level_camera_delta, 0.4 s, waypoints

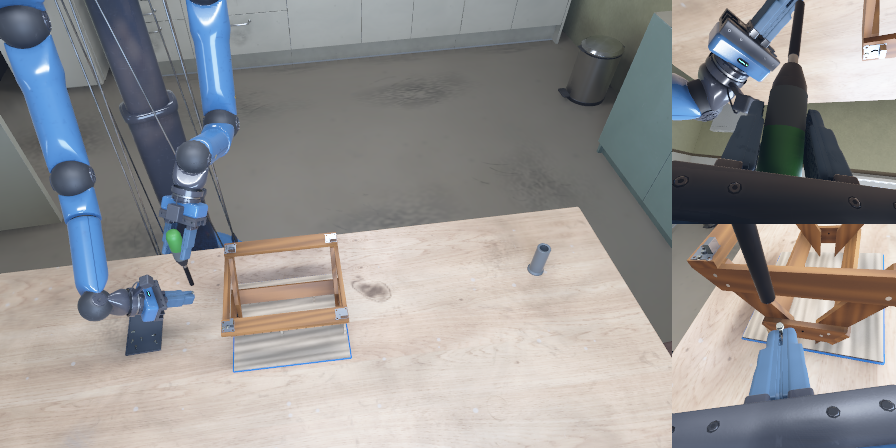R -411 1113 762, 77 50 41, 47 0 -88, 2. L -396 930 766, -25 77 -60, 93 1 -37, 38. Base. Camera 2051, -2 74 67, 100 3 0

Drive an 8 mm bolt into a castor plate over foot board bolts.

R501499501499500501498 L496521499500500500491 B500500500
